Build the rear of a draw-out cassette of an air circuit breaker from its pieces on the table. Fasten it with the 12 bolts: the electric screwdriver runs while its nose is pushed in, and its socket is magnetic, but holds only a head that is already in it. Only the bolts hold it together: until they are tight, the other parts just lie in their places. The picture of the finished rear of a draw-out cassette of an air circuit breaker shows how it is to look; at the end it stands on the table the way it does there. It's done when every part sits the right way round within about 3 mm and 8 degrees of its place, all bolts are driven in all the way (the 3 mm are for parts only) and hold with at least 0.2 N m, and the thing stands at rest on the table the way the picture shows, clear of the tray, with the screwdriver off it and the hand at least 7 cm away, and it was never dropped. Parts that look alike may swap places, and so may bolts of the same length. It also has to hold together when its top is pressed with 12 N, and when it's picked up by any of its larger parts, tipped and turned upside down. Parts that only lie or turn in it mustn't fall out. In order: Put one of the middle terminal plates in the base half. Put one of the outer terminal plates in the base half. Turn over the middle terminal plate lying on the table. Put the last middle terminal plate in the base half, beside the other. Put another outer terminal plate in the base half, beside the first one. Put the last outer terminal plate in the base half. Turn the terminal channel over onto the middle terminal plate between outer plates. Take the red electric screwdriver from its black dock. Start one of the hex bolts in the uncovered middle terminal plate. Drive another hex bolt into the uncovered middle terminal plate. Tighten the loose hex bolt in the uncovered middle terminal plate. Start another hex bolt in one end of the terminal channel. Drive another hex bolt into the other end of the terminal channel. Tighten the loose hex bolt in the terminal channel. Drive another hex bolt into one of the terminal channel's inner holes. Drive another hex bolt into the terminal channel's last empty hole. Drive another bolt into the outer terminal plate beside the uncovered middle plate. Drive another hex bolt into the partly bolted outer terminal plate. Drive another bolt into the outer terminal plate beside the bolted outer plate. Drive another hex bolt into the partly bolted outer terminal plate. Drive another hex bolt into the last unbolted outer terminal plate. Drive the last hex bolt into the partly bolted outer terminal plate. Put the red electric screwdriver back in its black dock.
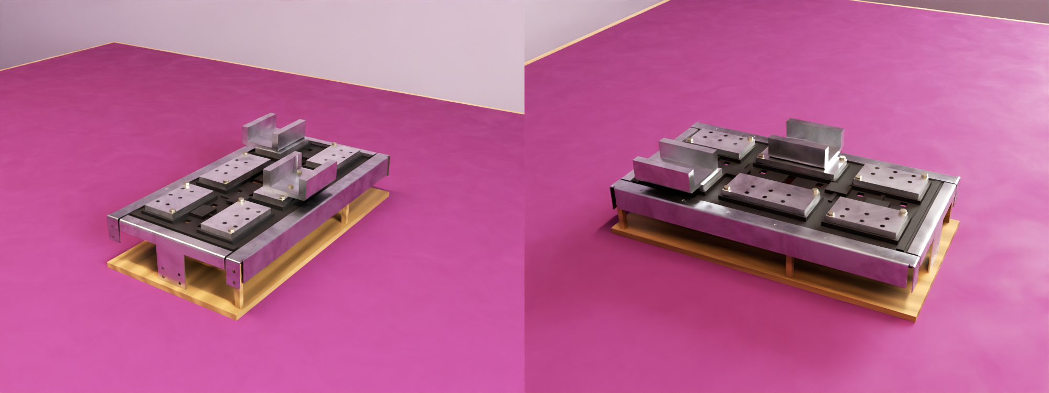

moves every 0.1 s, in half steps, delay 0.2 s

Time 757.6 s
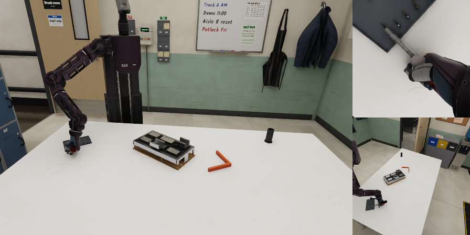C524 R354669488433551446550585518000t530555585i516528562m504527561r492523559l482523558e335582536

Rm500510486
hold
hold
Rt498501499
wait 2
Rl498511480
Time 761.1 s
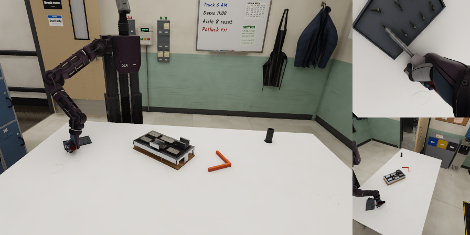C524 R352669492433551446550585518000t531555586i516528561m504527561r493523559l482523558e333580538

hold
hold
Rt498502498
hold
hold
Rl499512480
Rt498502500
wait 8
R500496502496500499500l498511480
R501494504495500497500
R499494506
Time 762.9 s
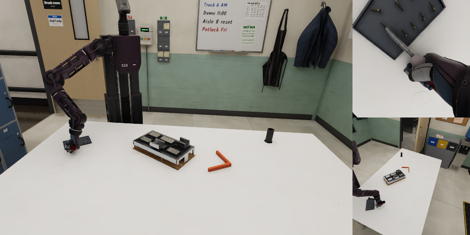C524 R352670493433551446550585518000t531555585i516528561m505527561r493523559l483523558e333581538

R497496507i501510484
R496496509
R496496509m499510486
R496498509r498511484
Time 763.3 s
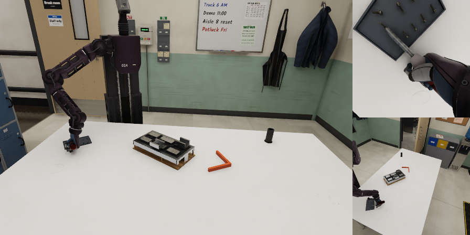C524 R351669494433551446551584517000t531555585i516529561m505527561r493523559l482523558e332580538

R496498509t497503499
R496498509
R496498509
R497498507
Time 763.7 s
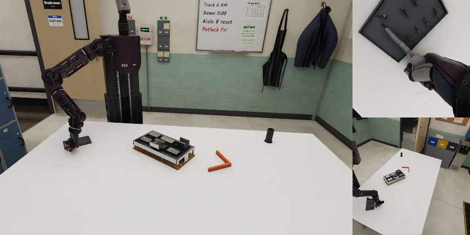C524 R350669495433551445551584516000t530555586i516529561m504527561r493523559l482523558e331579539

Ri502510484
hold
hold
Rl499512480
hold
hold
Rm500510486
hold
Rt498502498
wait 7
Rl498511480
hold
R500500502
Rt498502500
R499500504
R497500507i502510484r499512484
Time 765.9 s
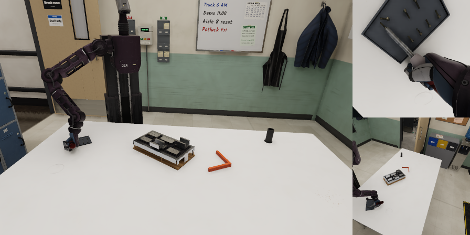C524 R349669496433551445551584516000t530555585i516529561m505527561r493523559l482523558e330578539

R498500509
R497500507
hold
R500500502t498503498
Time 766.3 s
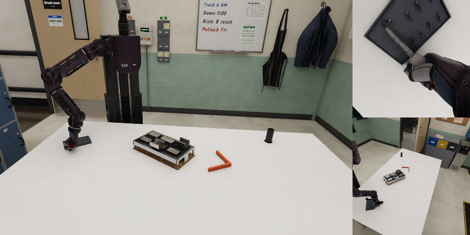C524 R349669497433551446551584517000t531554586i516529561m505527561r493523559l482523558e330578540

hold
hold
hold
hold
Rl499512480
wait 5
Rm499510486
hold
Rr498511484
hold
hold
Rl498511480
hold
Rt498503498
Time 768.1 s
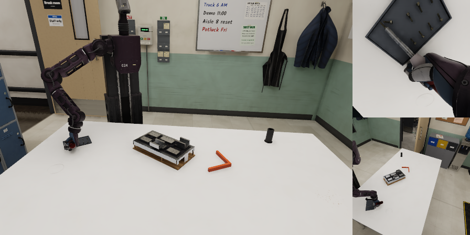C524 R349669498433551446551584517000t531555585i516528561m504527561r493523559l482523558e330578540

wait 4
Rm500510486
R500500502i502510485
R499500504
R497498505496500501500
hold
R500500500496500501500
R501500498497502505500
R501500498496502511500t498503499
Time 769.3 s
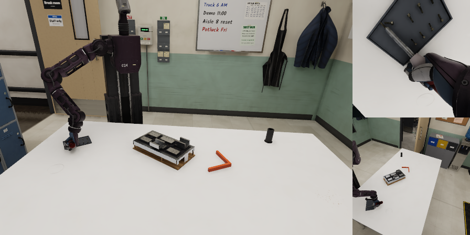C524 R348669498433551446550585517000t531555585i516529561m505527561r493523559l482523558e329578540

R500500500495504514500
R500498502495504512500l499512480
R501498504494502508500
R499498502493502506500
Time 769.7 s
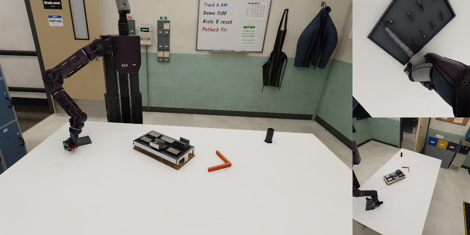C524 R348669498429545447545588515000t531555585i516529561m505527561r493523559l482523558e331580540

R499500502495502505500
R502500500
R503498497495500503500
R501496498491502506500
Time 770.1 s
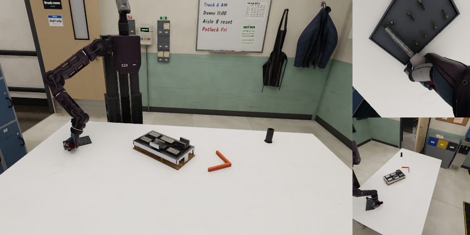C524 R347669498425540447540591512000t531555585i516529561m505527561r493523559l483523558e332582540

R500496500490504511500
R499498502490504509500t498504498
R499500502492504508500
R499502504496502507500
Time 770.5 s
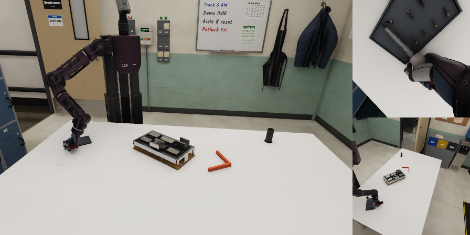C524 R347668498423535447536593509000t531555585i516529561m505527561r493523559l483523558e334584540

R500502502497502505500
R502500500i502510484
R503498497493502504500
R504496499490502509500l498511480
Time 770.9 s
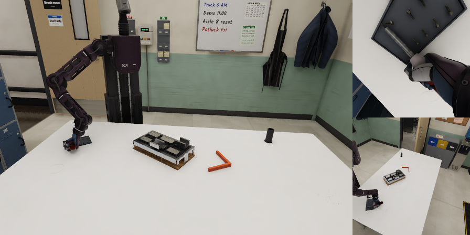C524 R347668498420530448531595507000t531555585i516529561m505527561r493523559l483523558e335585540

R502496501488504511500
R500498502490504509500r499512484
R499500502491504506500
R499500504491502506500
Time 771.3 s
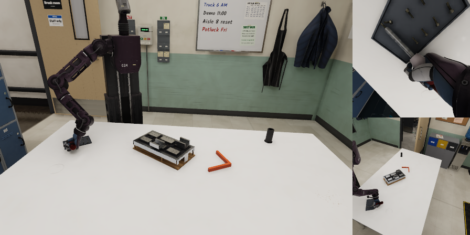C524 R347667498418524448526597504000t531555585i516529561m505527561r493523559l482523558e337587540

R499498504491502506500
R501498504491502504500
R500500502493502504500
Rl499511479
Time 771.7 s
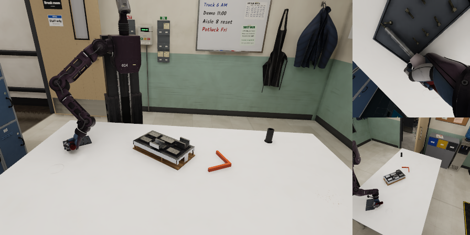C524 R346667498416518449520598501000t531555585i516529561m505527561r493523559l482523558e338589540

Rt498503498
R500500502
Rm499510486
Re503494493
hold
